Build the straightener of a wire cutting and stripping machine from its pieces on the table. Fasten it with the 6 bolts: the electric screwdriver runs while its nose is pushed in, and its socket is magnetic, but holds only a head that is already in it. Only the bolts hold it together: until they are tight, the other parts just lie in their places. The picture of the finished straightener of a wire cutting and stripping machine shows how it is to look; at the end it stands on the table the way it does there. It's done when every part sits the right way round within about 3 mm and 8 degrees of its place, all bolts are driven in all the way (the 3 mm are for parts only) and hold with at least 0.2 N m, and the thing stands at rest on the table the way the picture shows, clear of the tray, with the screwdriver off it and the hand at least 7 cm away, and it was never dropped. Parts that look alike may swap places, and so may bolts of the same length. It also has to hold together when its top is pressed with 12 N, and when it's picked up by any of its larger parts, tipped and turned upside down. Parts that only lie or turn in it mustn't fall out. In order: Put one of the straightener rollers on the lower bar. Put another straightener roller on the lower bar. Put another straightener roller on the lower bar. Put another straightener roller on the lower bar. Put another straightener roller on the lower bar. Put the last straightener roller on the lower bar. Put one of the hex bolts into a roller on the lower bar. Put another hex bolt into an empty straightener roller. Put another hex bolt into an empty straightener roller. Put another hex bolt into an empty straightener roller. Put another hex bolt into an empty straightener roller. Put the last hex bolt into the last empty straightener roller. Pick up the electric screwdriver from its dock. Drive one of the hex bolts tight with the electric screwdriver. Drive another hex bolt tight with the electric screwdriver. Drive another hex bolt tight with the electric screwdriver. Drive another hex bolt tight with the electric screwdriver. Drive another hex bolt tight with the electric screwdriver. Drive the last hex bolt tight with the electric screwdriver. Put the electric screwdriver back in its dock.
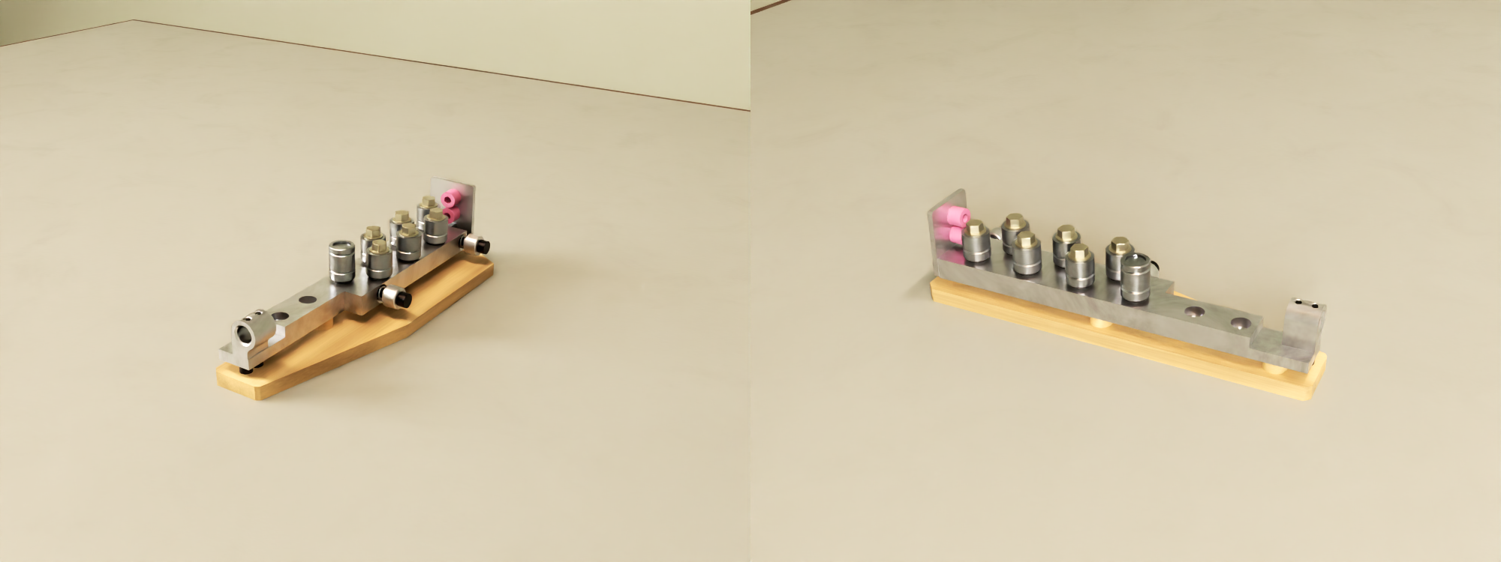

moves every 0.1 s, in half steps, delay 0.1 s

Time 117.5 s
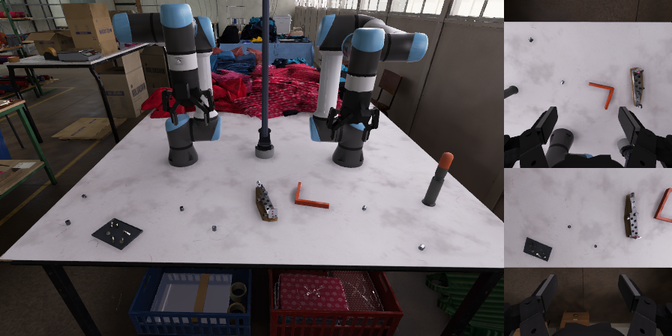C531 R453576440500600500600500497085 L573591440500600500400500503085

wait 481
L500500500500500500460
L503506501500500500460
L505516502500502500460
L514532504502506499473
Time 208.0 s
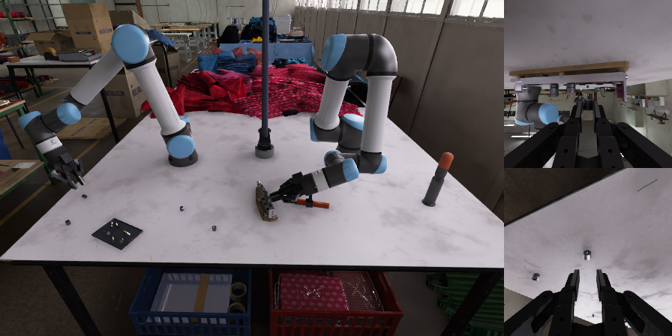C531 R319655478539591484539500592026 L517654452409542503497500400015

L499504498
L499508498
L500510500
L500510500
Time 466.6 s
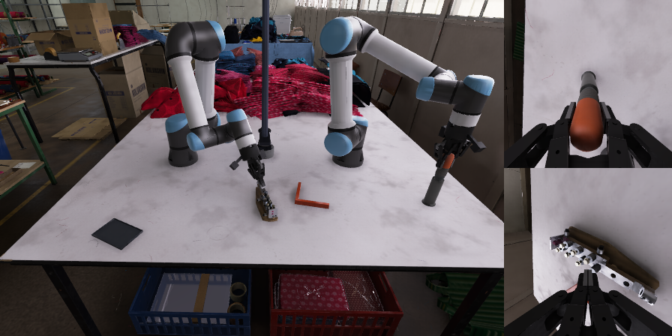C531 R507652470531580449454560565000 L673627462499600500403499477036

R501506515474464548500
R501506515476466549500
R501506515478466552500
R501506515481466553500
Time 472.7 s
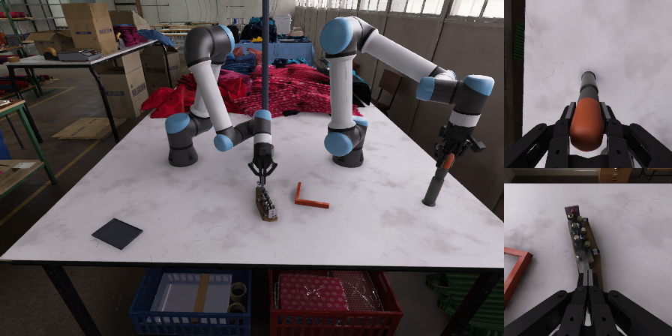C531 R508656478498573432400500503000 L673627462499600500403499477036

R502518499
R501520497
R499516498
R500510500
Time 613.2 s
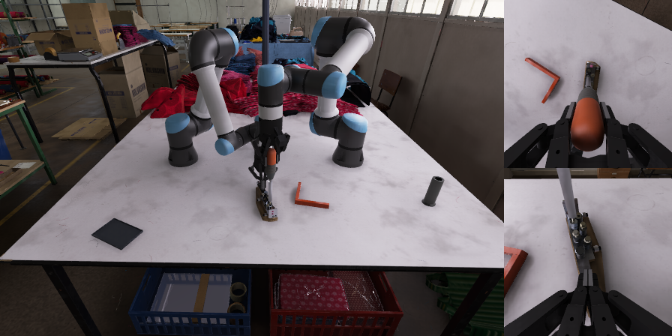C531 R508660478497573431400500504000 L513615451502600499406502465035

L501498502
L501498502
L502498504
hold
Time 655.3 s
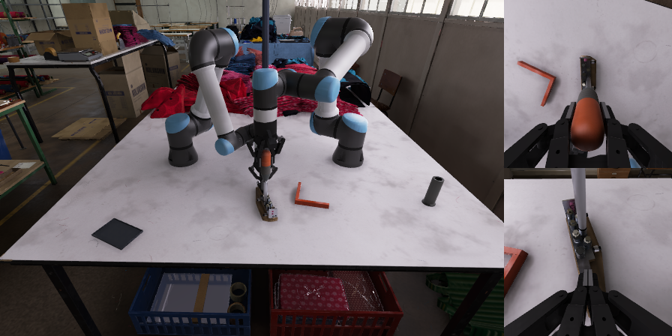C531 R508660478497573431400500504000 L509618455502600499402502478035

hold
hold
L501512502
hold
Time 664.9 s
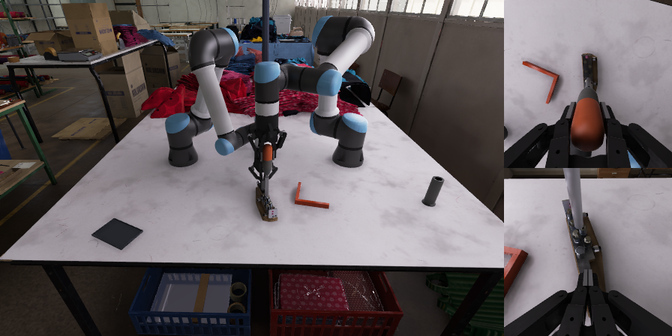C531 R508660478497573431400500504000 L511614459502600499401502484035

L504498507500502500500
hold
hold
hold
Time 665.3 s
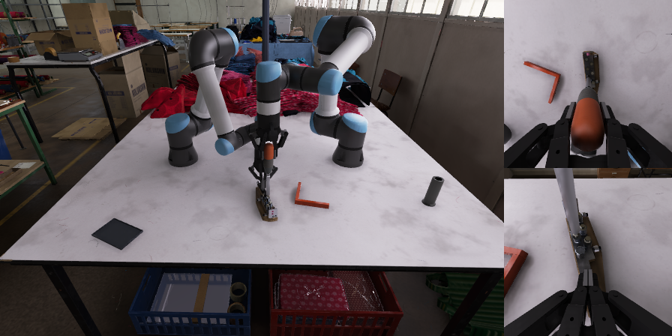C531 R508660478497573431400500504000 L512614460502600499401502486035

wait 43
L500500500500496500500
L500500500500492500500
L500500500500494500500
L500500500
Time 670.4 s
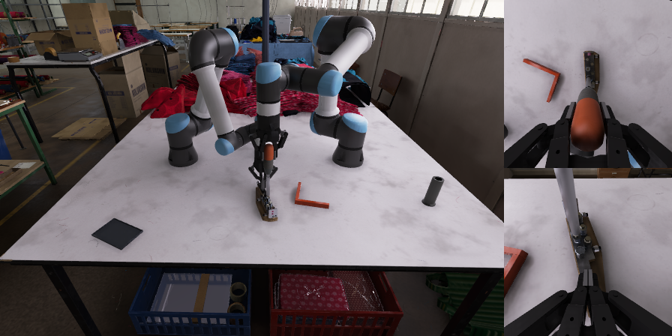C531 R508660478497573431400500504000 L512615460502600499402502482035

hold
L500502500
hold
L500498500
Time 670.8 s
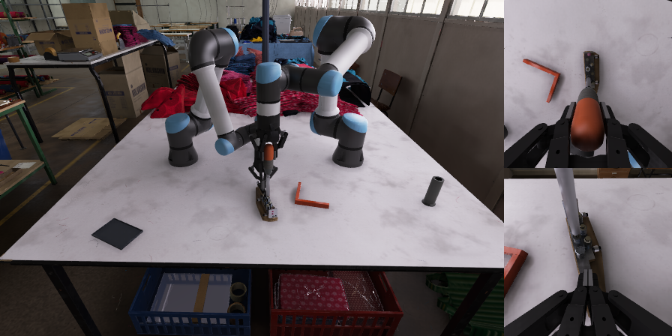C531 R508660478497573431400500504000 L512615460502600498402501482035

hold
hold
hold
hold
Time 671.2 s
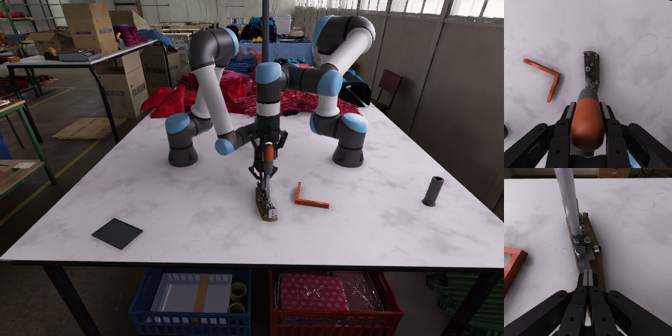C531 R508660478497573431400500504000 L512615460502600499402502482035

hold
hold
hold
L500500500
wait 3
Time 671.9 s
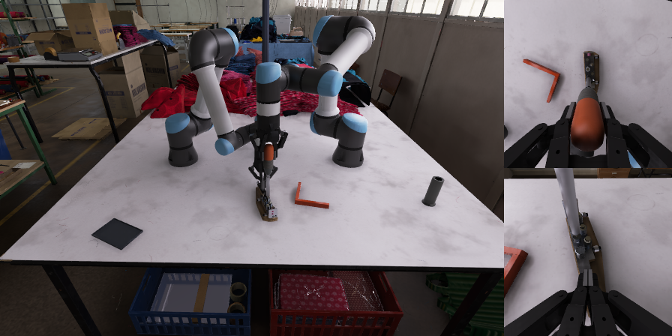C531 R508660478497573431400500504000 L512615460502600498402501482035

L500502500
hold
hold
hold
L500498500
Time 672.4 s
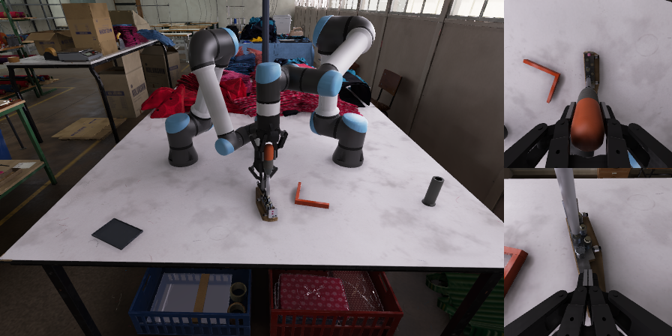C531 R508660478497573431400500504000 L512615460502600498402502482035

L500492500
L500490500
L498490501498498501500
L498494501
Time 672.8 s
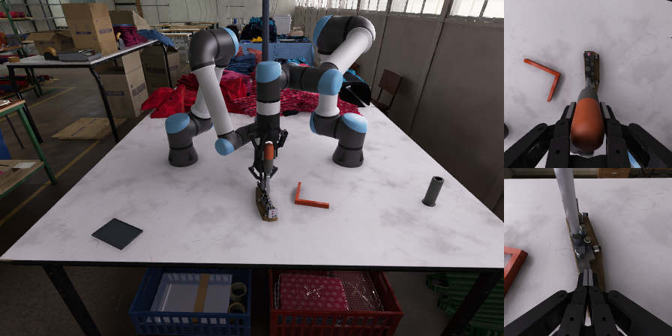C531 R508660478497573431400500504000 L512614460502600499402502482035

hold
hold
hold
hold
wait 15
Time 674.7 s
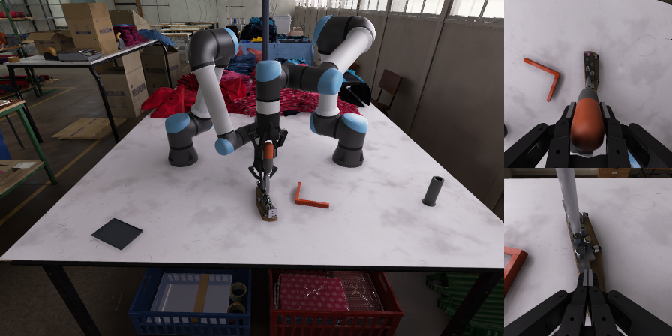C531 R508660478497573431400500504000 L512613460502600498402501481035

hold
hold
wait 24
L502498499500498500500
L502500499500496500500
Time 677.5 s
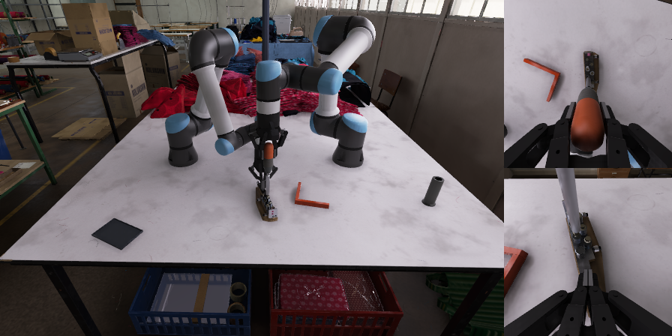C531 R508660478497573431400500504000 L512613460502600498402501481035

L502500499500494500500
L502502499500494500500
L502502499500496500500
L502502499
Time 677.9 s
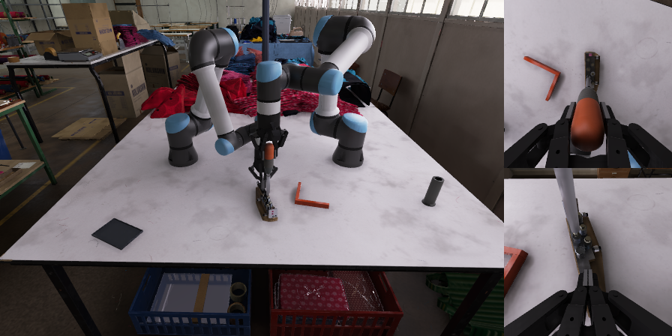C531 R508660478497573431400500504000 L512614460502600498403501477035

hold
L500500500
L500500500
L500502500
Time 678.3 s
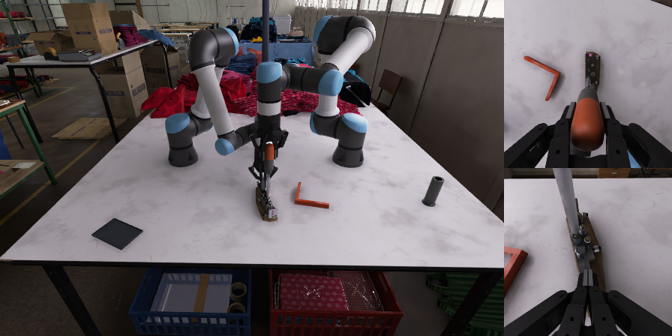C531 R508660478497573431400500504000 L512615460502600498403501477035

hold
L500500500
hold
L500500500
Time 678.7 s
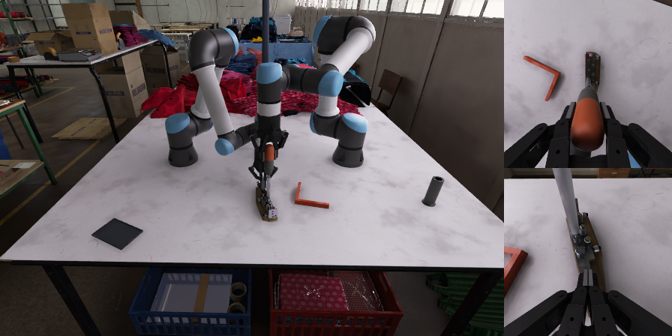C531 R508660478497573431400500504000 L512615460502600498403501477035

hold
L500500500
L500500500
hold
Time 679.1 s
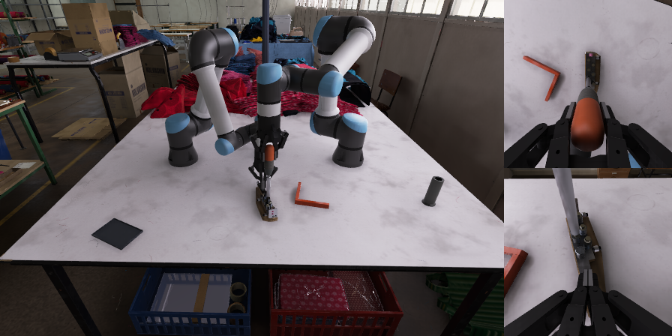C531 R508660478497573431400500504000 L512615460502600498403501477035

L499498503
L499498503
hold
hold
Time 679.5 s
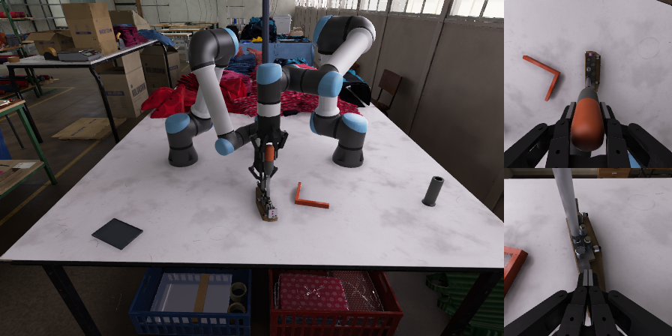C531 R508660478497573431400500504000 L512616460502600498403501477035

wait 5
L500500500
L500506500
L500512500
L500512500
L500512500
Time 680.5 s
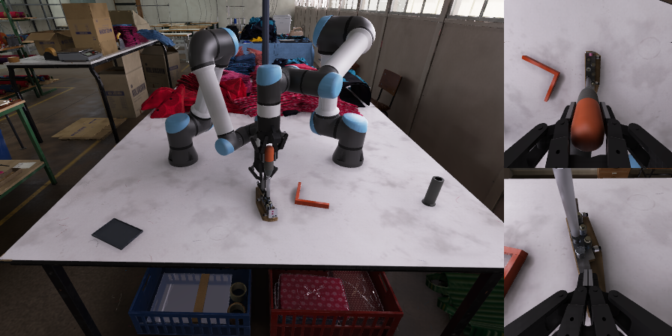C531 R508660478497573431400500504000 L512617460502600498403501477035

L500510500
hold
L500510500
hold
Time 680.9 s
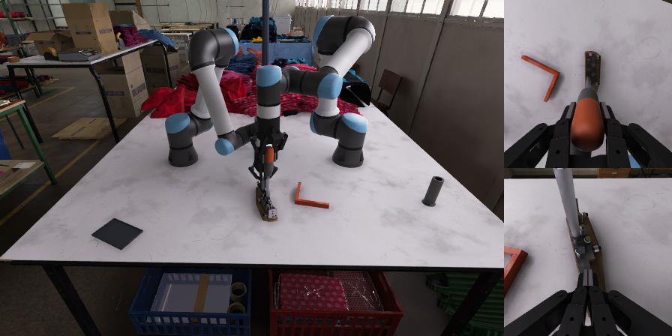C531 R508660478497573431400500504000 L512617460502600498403501477035

L500510500
L501512502
hold
hold
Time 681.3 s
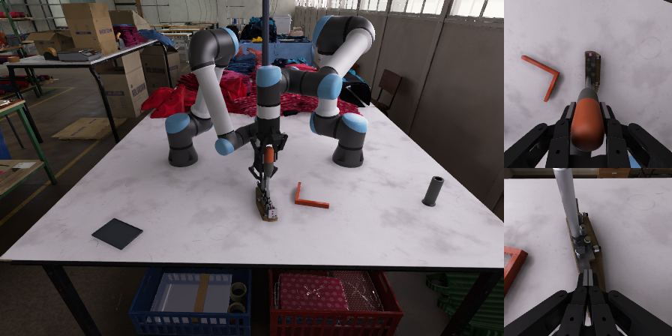C531 R508660478497573431400500504000 L512617460502600498403501477035

hold
hold
L500512500
hold
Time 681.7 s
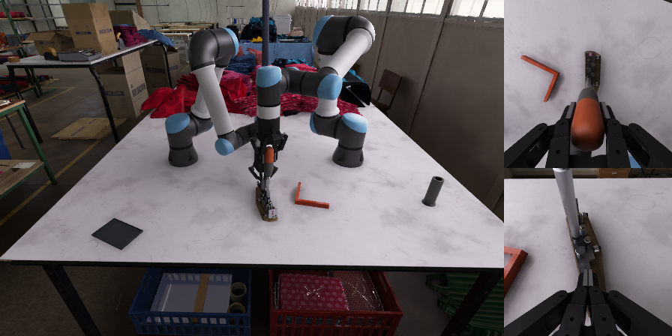C531 R508660478497573431400500504000 L512618460502600498403501477035

hold
hold
hold
hold
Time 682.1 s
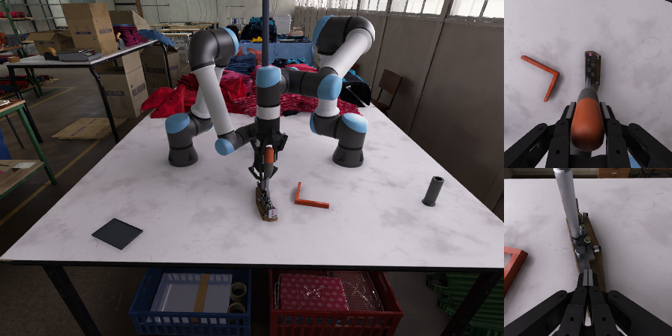C531 R508660478497573431400500504000 L512618460502600498403501477035

L501512502
hold
hold
hold
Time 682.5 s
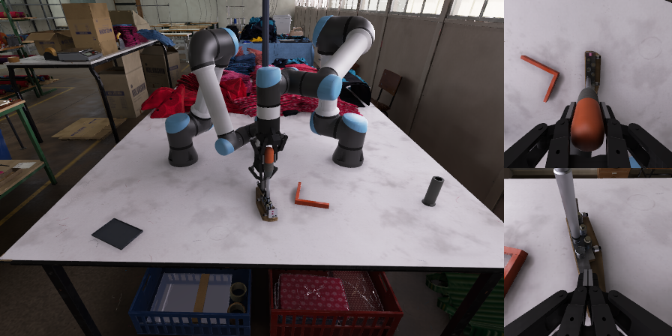C531 R508660478497573431400500504000 L512618460502600498403501477035

hold
hold
L500510500
L500512500
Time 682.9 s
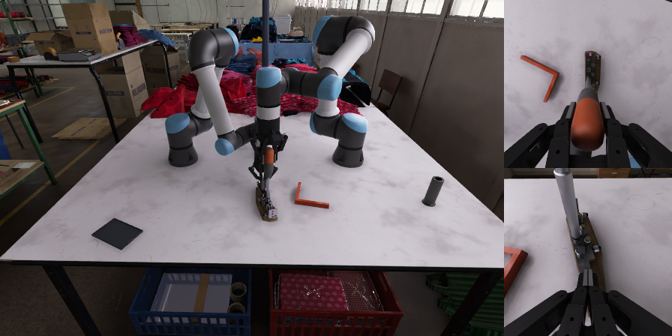C531 R508660478497573431400500504000 L512618460502600498403501477035

hold
hold
hold
hold
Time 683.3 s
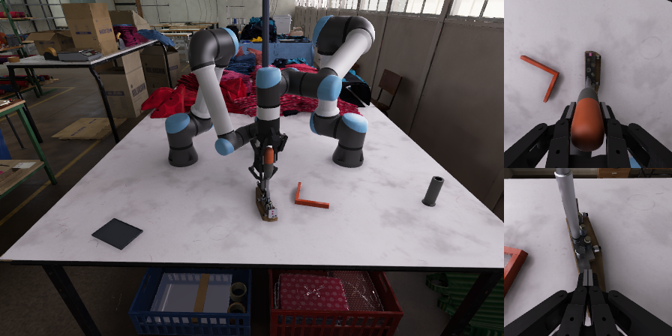C531 R508660478497573431400500504000 L512618460502600498403502477035

hold
L501512502
hold
hold
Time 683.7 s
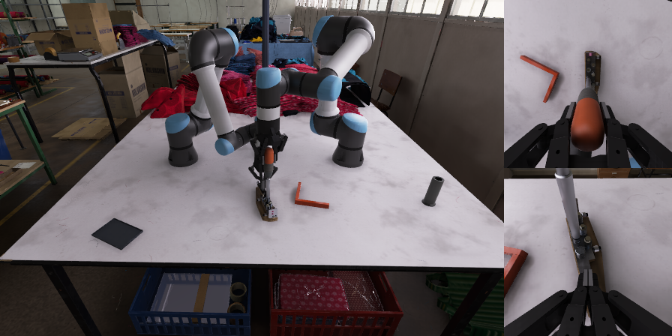C531 R508660478497573431400500504000 L512619460502600498403501477035

hold
hold
hold
hold
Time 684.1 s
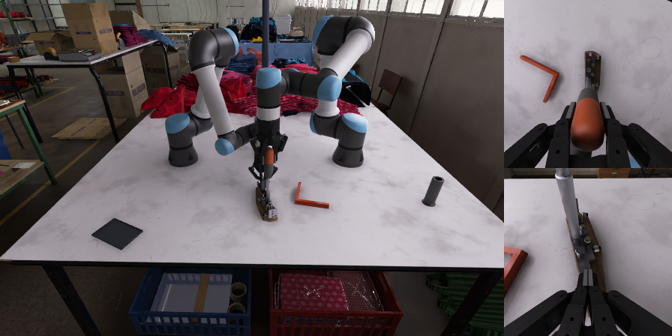C531 R508660478497573431400500504000 L512619460502600498403501476035

L500510500500502500500
hold
hold
hold
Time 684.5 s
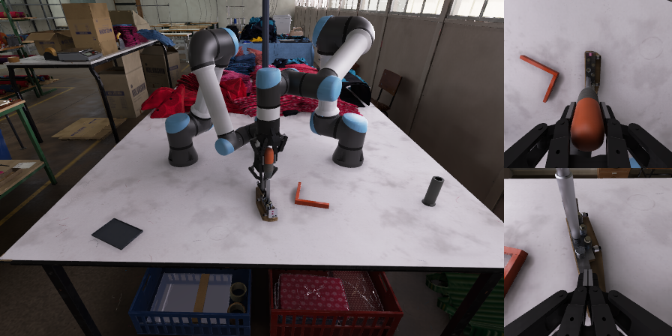C531 R508660478497573431400500504000 L512619460502600498403501476035

hold
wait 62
L501502502
L501492502
L499484503
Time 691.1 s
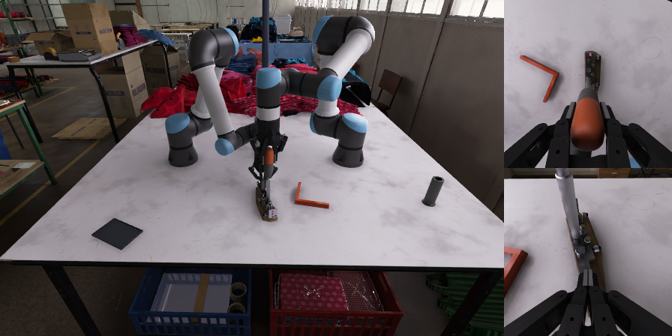C531 R508660478497573431400500504000 L512618460502600498403501476035

L498478501500502500500
L495474503500510500500
L493482504502518499500
L489492508502524499500
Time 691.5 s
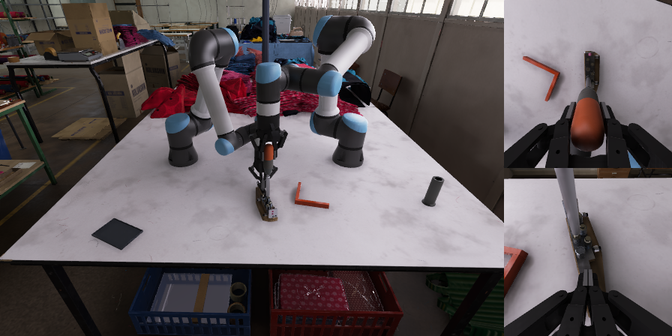C531 R508660478497573431400500504000 L512614460502600498402501480035

L483498511500528500500
L483500511498526501500
L489500508500522500500
L492498506500516500500
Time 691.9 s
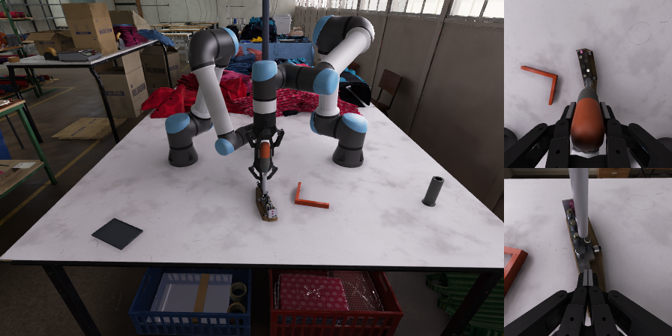C531 R508660478497573431400500504000 L509614462502600498400502498035

L493498504500508500500
hold
hold
hold
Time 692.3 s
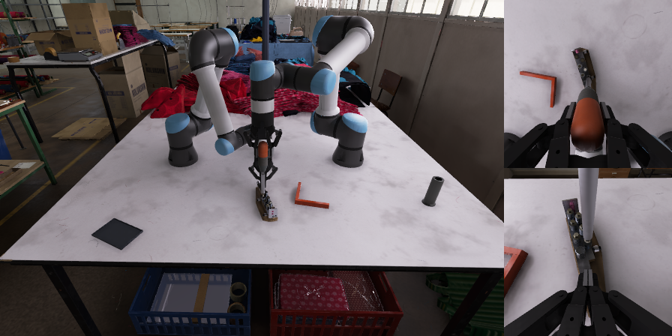C531 R508660478497573431400500504000 L507614463501600498400502506035

L500498500500502500500
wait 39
L500500500
hold
L501502502
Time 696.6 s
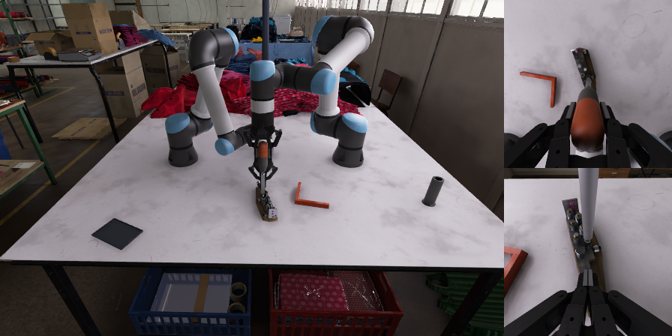C531 R508660478497573431400500504000 L507614463501600498400502507035

L500502500
L500502500
hold
L500500500
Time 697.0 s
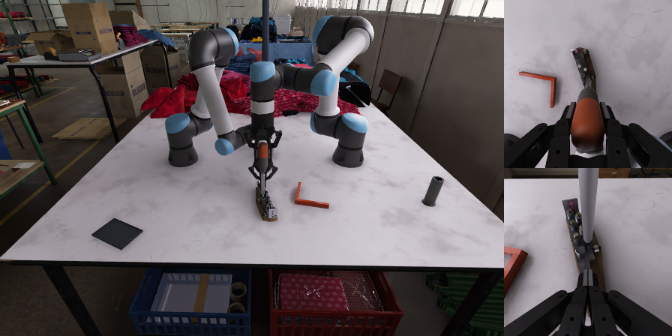C531 R508660478497573431400500504000 L507615463501600498400502507035

hold
L500500500
L500500500
hold
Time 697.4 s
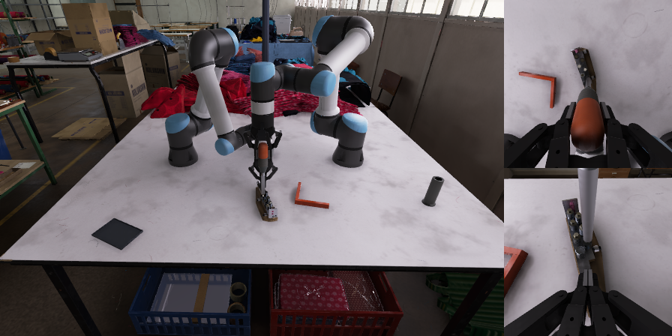C531 R508660478497573431400500504000 L507615463501600497400502507035

L500500500
L500500500
L500502500
hold
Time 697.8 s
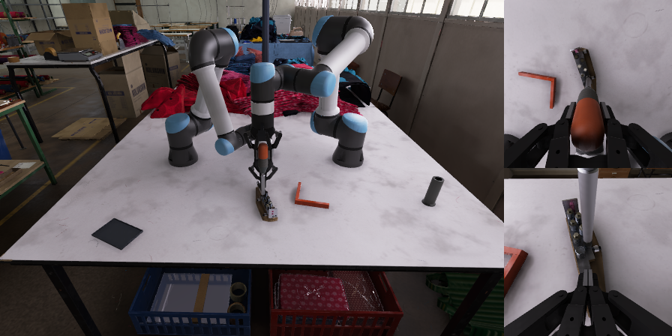C531 R508660478497573431400500504000 L507616463501600497400502507035

hold
hold
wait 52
L502498499
hold
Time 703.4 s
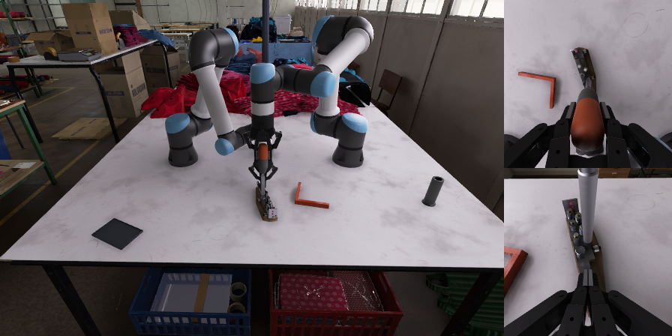C531 R508660478497573431400500504000 L507616463501600498400502507035

L501498497
hold
hold
hold
hold
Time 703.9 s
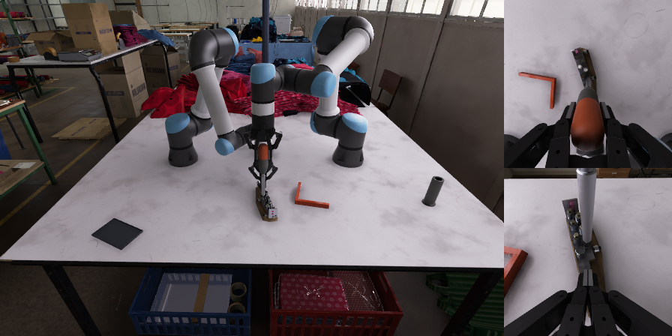C531 R508660478497573431400500504000 L508616463501600498400502507035

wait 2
L500504500
L500510500
L500512500
L500512500
hold
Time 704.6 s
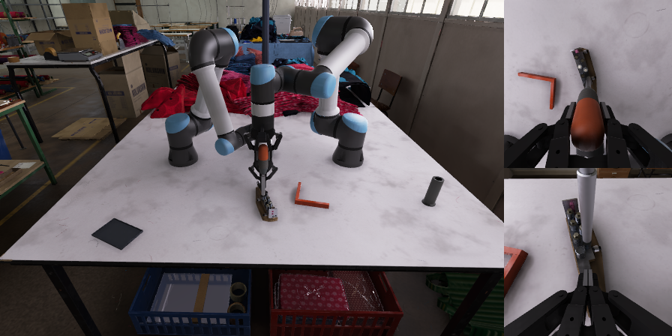C531 R508660478497573431400500504000 L508617463502600498400502507035

L503510501
hold
L500510500
L500510500
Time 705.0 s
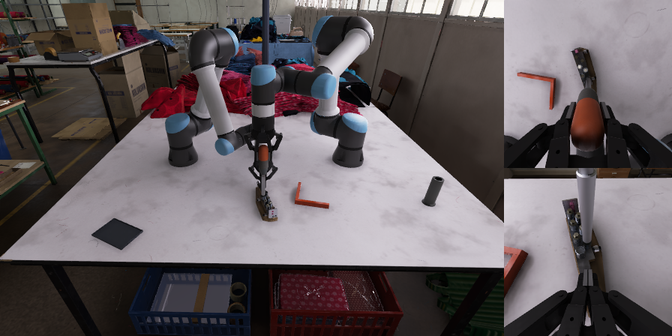C531 R508660478497573431400500504000 L508617463501600498400501507035

hold
L500512500
L500512500
hold
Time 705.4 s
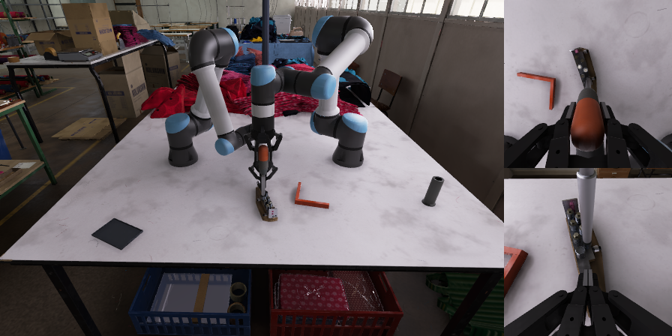C531 R508660478497573431400500504000 L508617463501600498400502507035

hold
hold
hold
hold
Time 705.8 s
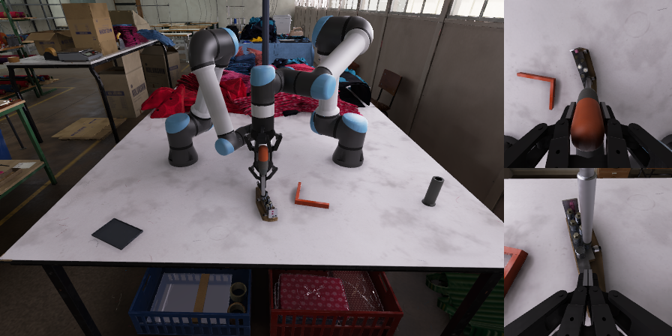C531 R508660478497573431400500504000 L508618463501600498400502507035

L500512500
hold
hold
hold
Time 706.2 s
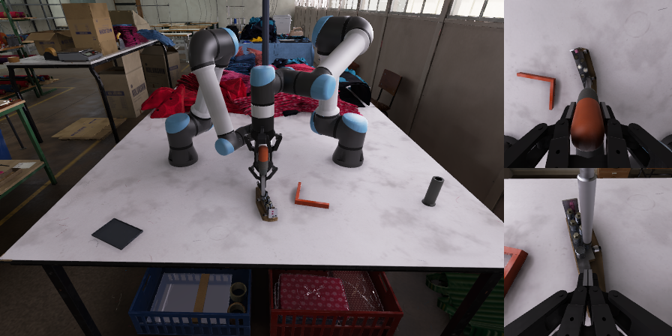C531 R508660478497573431400500504000 L508618463502600498400502507035

hold
hold
L503512501
hold
